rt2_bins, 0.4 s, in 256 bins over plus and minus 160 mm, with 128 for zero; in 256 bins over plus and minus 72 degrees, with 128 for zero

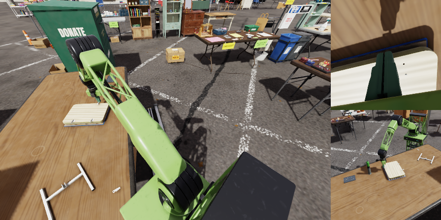R 1024 -26 42, -1 -1 -100, -66 -75 1, 0. Base. Camera -1 138 790, 51 -49 -71, -70 -72 0

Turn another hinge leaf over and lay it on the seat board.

0 128 128 125 128 128 128 255 128 128 128
